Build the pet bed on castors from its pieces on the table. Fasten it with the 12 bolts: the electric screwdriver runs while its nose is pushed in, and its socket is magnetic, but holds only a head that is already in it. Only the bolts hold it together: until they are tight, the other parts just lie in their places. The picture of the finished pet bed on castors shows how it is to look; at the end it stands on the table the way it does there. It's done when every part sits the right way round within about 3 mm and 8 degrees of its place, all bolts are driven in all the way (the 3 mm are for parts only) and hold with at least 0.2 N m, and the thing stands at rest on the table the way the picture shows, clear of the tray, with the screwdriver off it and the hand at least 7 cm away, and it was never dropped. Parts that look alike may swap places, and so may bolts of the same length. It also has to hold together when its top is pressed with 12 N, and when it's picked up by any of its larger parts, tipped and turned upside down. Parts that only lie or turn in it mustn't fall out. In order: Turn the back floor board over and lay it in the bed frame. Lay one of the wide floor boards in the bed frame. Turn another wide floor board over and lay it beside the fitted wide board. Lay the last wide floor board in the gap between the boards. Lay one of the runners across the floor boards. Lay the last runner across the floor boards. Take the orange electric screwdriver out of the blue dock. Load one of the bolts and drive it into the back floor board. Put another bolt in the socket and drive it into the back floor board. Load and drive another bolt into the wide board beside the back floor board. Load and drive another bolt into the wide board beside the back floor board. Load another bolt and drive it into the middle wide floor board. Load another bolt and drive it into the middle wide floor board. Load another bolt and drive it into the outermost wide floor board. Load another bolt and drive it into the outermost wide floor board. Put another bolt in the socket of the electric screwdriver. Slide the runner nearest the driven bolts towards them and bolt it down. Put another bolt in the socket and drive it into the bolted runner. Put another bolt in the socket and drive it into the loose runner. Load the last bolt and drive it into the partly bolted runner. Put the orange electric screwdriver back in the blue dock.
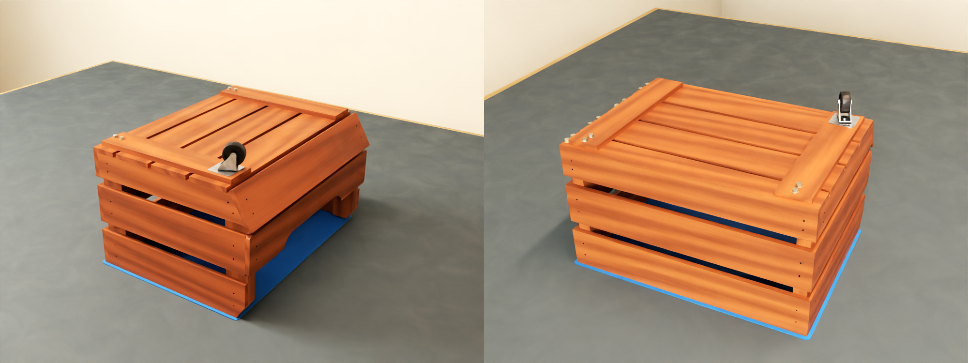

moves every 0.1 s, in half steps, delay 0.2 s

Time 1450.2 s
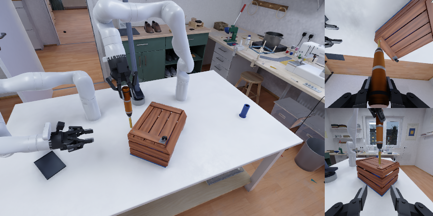C540 R420650381593515533533500406050e304598410 L465603395522587457589500546030e512541472

hold
hold
hold
hold
hold
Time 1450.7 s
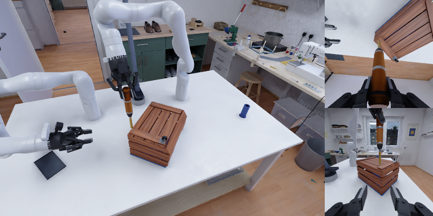C540 R419650381593515534534500406050e304598409 L465603395522588457589500547030e512541472

hold
hold
hold
hold
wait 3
